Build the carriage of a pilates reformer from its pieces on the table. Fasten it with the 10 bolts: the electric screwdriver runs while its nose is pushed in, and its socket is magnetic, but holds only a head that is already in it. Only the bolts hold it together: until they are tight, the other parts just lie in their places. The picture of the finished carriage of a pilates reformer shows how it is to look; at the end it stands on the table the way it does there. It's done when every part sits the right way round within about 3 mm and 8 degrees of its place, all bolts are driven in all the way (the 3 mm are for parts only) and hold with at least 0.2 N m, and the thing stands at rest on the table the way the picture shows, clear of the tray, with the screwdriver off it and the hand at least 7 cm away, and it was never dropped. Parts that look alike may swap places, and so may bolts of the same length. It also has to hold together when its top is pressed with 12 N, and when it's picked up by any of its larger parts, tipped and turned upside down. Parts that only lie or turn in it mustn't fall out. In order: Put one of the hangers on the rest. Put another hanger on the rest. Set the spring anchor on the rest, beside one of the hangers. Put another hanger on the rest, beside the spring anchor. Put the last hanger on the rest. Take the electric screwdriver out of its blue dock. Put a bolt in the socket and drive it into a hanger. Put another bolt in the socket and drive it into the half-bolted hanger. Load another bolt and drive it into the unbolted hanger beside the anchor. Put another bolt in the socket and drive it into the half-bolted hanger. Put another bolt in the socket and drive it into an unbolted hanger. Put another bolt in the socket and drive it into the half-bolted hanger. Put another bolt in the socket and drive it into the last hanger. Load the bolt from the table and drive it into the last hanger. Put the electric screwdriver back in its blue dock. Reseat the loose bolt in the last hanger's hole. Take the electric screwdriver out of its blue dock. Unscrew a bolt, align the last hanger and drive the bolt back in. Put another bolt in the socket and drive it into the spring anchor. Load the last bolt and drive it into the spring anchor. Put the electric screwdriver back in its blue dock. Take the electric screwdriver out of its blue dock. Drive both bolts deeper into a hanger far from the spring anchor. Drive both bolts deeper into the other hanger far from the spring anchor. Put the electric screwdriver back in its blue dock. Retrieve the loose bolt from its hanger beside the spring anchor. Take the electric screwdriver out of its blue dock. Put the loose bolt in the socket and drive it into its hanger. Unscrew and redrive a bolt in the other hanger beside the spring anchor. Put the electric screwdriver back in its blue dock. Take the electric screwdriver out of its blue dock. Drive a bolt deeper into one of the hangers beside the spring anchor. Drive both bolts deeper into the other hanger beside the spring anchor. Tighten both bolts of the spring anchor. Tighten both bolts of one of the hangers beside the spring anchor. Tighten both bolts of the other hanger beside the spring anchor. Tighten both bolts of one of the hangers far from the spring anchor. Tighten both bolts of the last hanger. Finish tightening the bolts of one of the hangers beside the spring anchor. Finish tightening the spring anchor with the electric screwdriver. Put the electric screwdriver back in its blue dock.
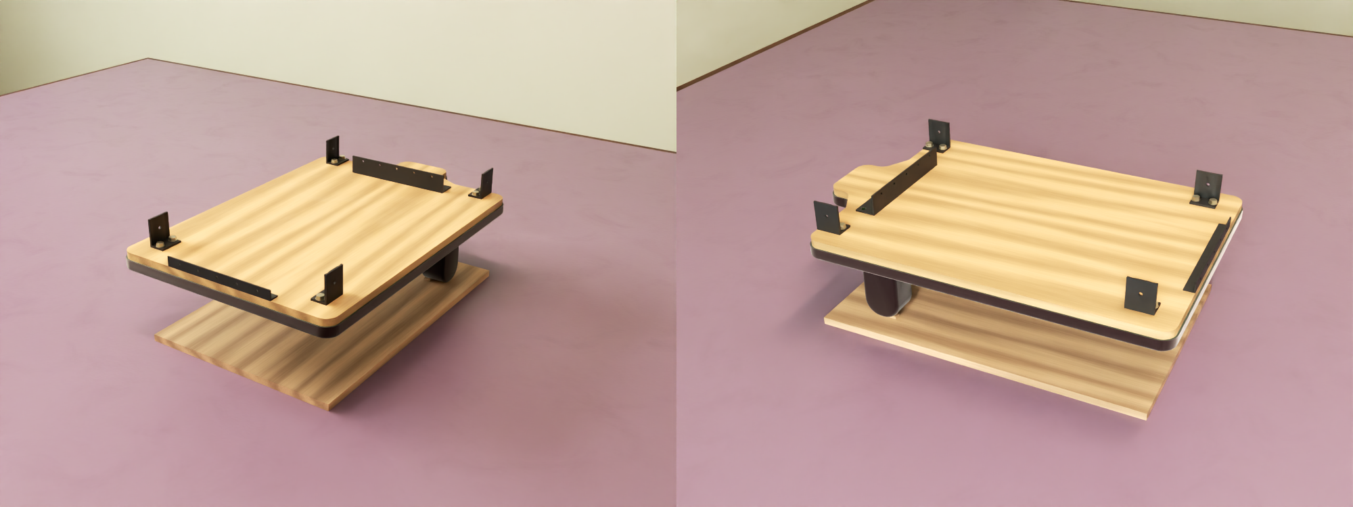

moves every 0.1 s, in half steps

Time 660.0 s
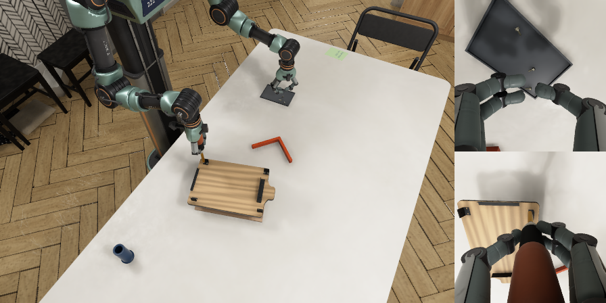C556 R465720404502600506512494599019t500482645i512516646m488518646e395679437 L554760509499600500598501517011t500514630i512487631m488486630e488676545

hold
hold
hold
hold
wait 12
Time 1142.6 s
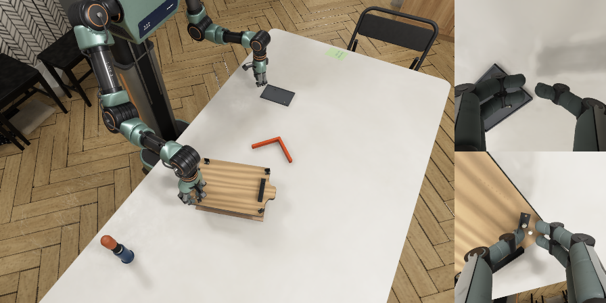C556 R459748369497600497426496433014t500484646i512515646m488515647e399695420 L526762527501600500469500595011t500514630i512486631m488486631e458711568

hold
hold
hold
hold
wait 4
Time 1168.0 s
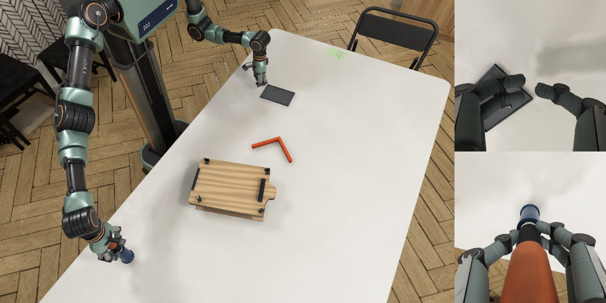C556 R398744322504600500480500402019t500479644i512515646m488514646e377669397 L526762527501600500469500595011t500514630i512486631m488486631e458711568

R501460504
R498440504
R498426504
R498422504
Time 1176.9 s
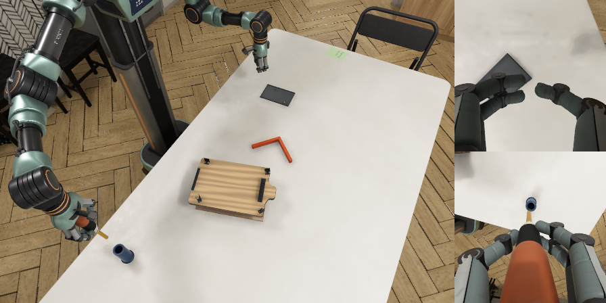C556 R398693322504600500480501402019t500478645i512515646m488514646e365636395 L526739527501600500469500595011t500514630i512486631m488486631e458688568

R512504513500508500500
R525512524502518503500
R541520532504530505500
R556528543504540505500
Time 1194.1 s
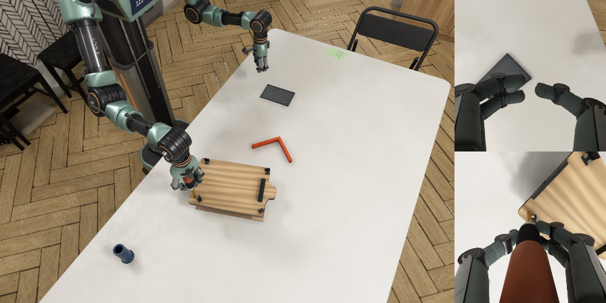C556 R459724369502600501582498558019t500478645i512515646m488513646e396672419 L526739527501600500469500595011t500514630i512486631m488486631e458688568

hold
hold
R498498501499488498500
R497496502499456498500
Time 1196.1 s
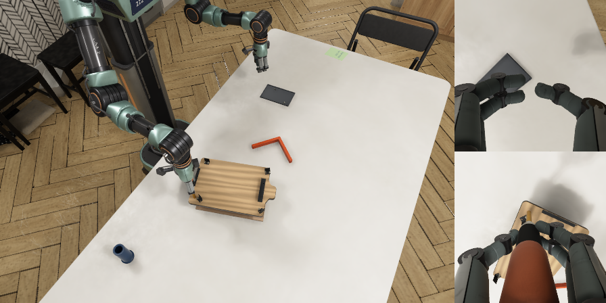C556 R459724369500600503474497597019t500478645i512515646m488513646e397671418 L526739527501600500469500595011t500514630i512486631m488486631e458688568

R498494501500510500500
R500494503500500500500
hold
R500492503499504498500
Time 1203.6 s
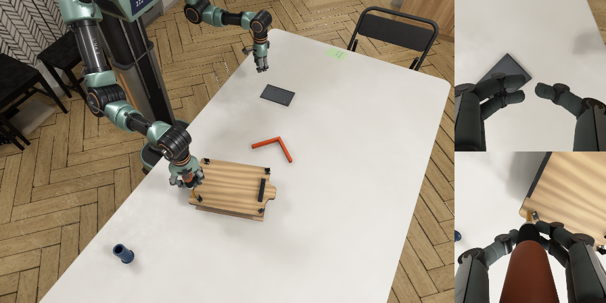C556 R459722369502600500598498522019t500478645i512515646m488513646e396672419 L526739527501600500469500595011t500514630i512486631m488486631e458688568

R501496502500606500500
R500496503500606500500
R498496504500606500500
R498496504500604500500
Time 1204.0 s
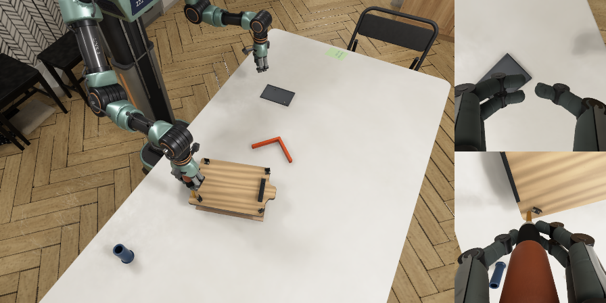C556 R459722369501600498587498450019t500478645i512515646m488513646e396672419 L526739527501600500469500595011t500514630i512486631m488486631e458688568

R498496501500608500500
R498494501500606500500
R498494501500606500500
R498496504500608500500
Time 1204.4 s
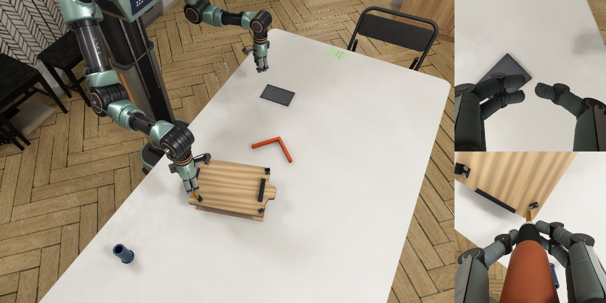C556 R459722368500600498529498404019t500478645i512515646m488513646e398672419 L526739527501600500469500595011t500514630i512486631m488486631e458688568

R498496504500606500500
R498496504500606500500
R498496501498604501500
R498496501498606501500
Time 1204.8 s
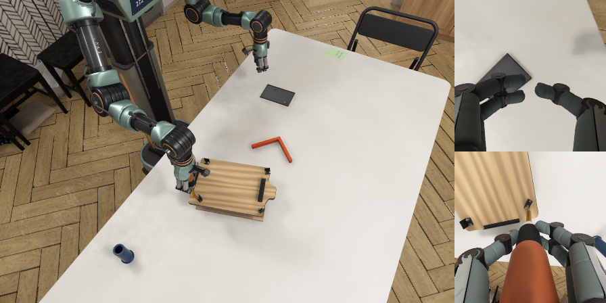C556 R459722368498600498456498410019t500478645i512515646m488513646e399672419 L526739527501600500469500595011t500514630i512486631m488486631e458688568

R498494501499604498500
R497494502499606498500
R498496504500606500500
R498496504500608500500
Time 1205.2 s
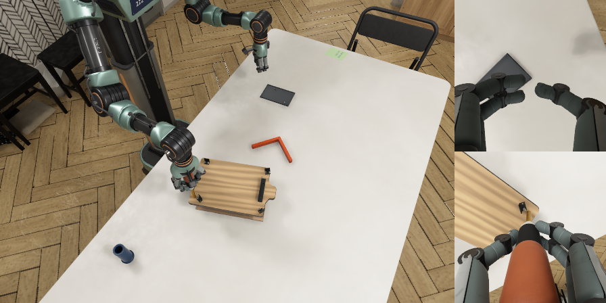C556 R459722368497600500407497464019t500478645i512515646m488513646e399671419 L526739527501600500469500595011t500514630i512486631m488486631e458688568

R498496504500606500500
R497496502500606500500
R498496504500584500500
R500496503500546500500
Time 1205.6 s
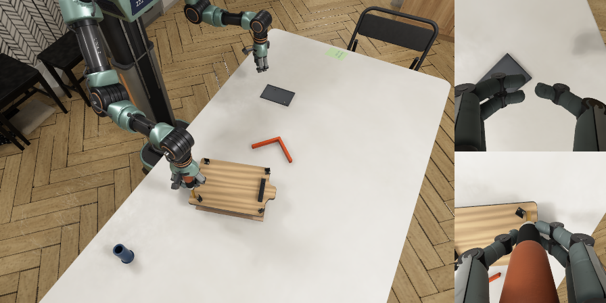C556 R458722369498600502404497527019t500478645i512515646m488513646e398671418 L526739527501600500469500595011t500514630i512486631m488486631e458688568

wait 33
Rm500471484
hold
hold
hold
hold
R498496504
R496498505
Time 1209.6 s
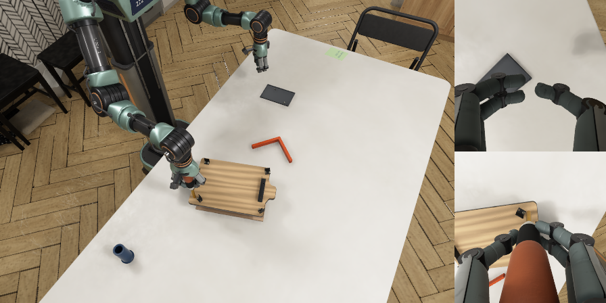C556 R459722369498600502404497529019t500478645i512515646m488513646e398671418 L526739527501600500469500595011t500514630i512486631m488486631e458688568

R496500505
R498502504
hold
R498500504
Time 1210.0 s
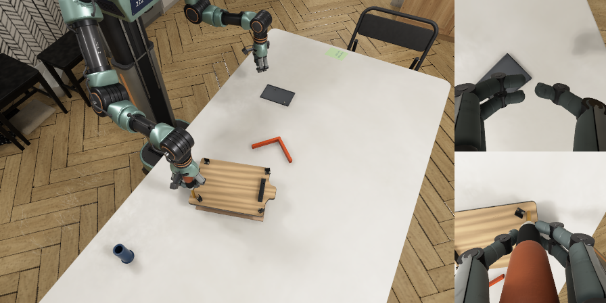C556 R458723369498600502404497529019t500478645i512514646m488513646e398671419 L526739527501600500469500595011t500514630i512486631m488486631e458688568

hold
hold
hold
hold
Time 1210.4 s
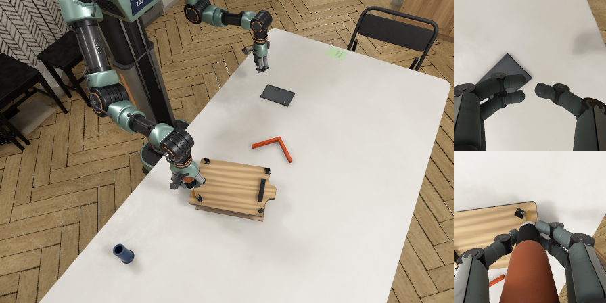C556 R458724369498600502404497529019t500478645i512514646m488513646e398671419 L526739527501600500469500595011t500514630i512486631m488486631e458688568

hold
hold
hold
R500494503498494501500
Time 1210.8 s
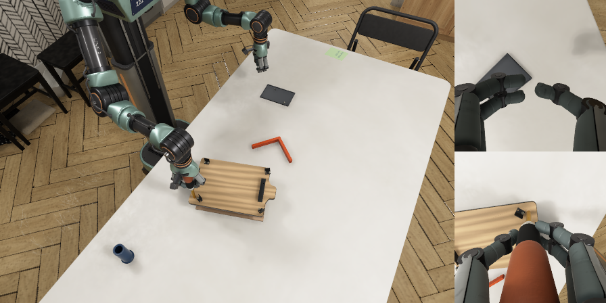C556 R458724369498600502404497529019t500478645i512514646m488513646e398671419 L526739527501600500469500595011t500514630i512486631m488486631e458688568

R500494503498460501500
R500494503500424500500
R498494501500404500500
R498496501500398500500
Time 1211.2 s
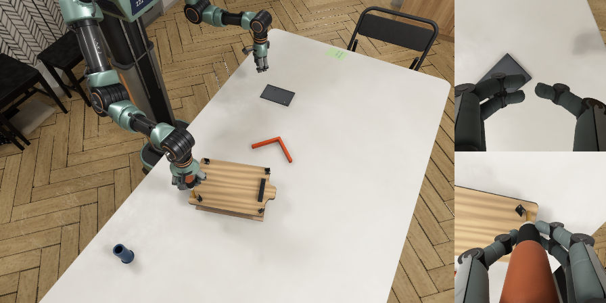C556 R458724369497600500401497486019t500478645i512514646m488513646e398672419 L526739527501600500469500595011t500514630i512486631m488486631e458688568

R498496501500398500500
R498494501500400500500
R500496503500400500500
R500496503500404500500
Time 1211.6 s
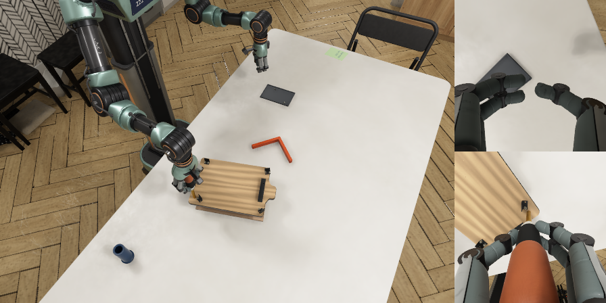C556 R458724369498600499435498424019t500478645i512515646m488513646e398672419 L526739527501600500469500595011t500514630i512486631m488486631e458688568

R500496503500440500500
R498496501500476500500
hold
hold
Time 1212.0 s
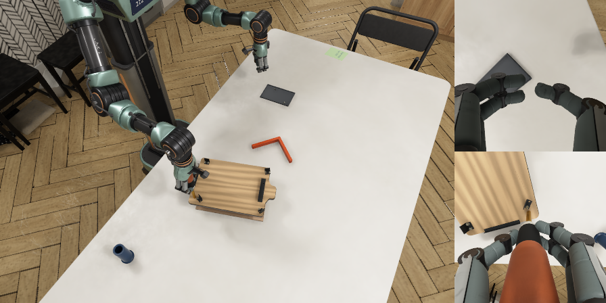C556 R458724369498600498458498409019t500478645i512514646m488513646e398672420 L526739527501600500469500595011t500514630i512486631m488486631e458688568

hold
R498496504500486500500
R500496503500450500500
R500496503499416498500
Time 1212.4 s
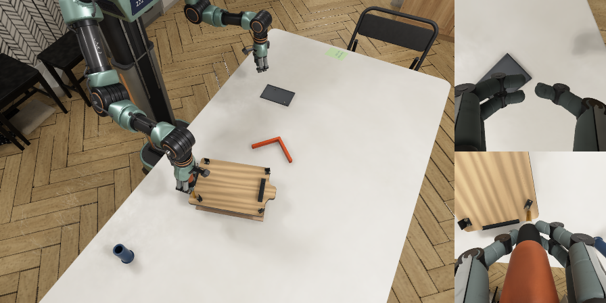C556 R459724369498600498471498404019t500478645i512515646m488513646e398672420 L526739527501600500469500595011t500514630i512486631m488486631e458688568

R500496503500400500500
R498498504500398500500
R500498503500400500500
R500498503500400500500
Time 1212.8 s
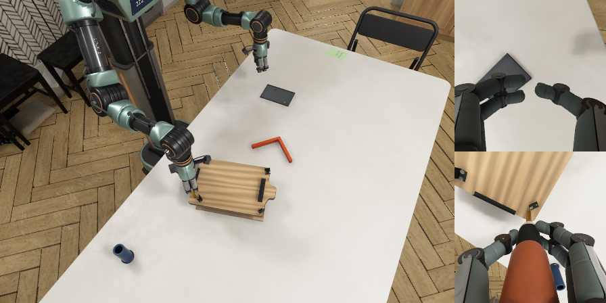C556 R459724369500600498540498408019t500478645i512515646m488513646e397672420 L526739527501600500469500595011t500514630i512486631m488486631e458688568

R500498503500398500500
R498498504500414500500
R498498504500448500500
Ri500477490
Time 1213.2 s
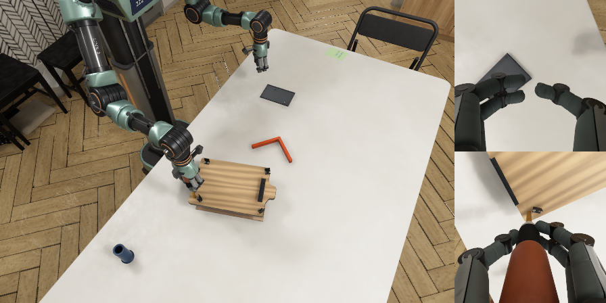C556 R459724369502600498583498445019t500478645i512515646m488513646e396672420 L526739527501600500469500595011t500514630i512486631m488486631e458688568

hold
Ri500477489
hold
R500498503502476499500
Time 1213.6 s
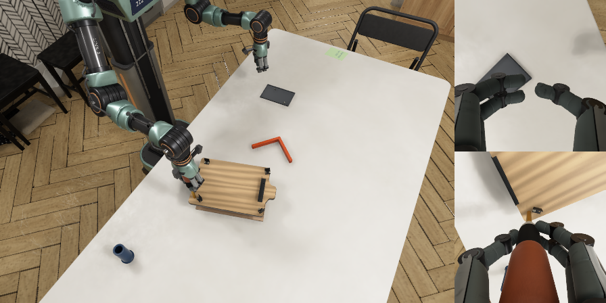C556 R459724369502600498584498446019t500478645i512515646m488513646e396672420 L526739527501600500469500595011t500514630i512486631m488486631e458688568

R500496503502436499500
R500496503500410500500
R500496503500400500500
R500496503501400502500
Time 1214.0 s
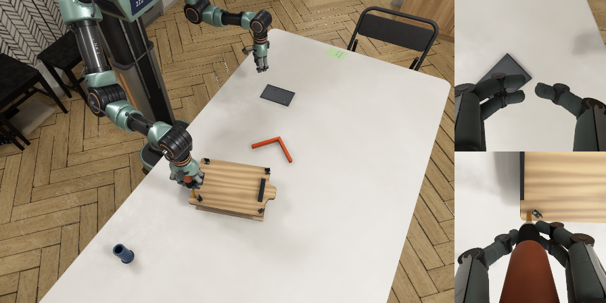C556 R459724369502600499600497497019t500478645i512514646m488513646e396672419 L526739527501600500469500595011t500514630i512486631m488486631e458688568

R498496504500398500500
R498496504500398500500
R497496502500400500500
R497496502501424502500
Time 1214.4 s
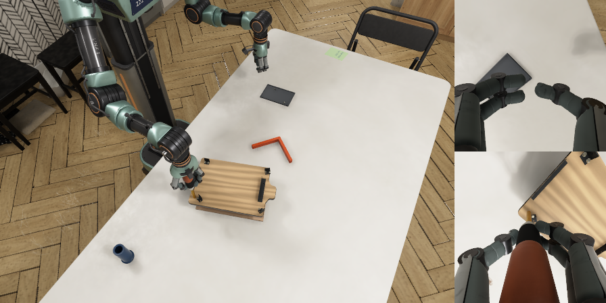C556 R459724369502600501578498563019t500478645i512515646m488513646e396672419 L526739527501600500469500595011t500514630i512486631m488486631e458688568

R497496502500460500500
R500496503500490500500
hold
hold
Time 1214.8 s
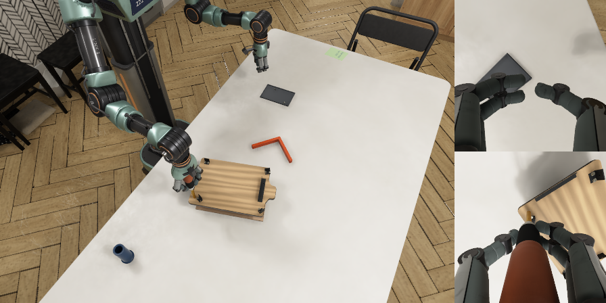C556 R459723369502600502565498576019t500478645i512515646m488513646e396672419 L526739527501600500469500595011t500514630i512486631m488486631e458688568

R498496504500498500500
R498496504500478500500
R497498502500452500500
R497498502501436502500
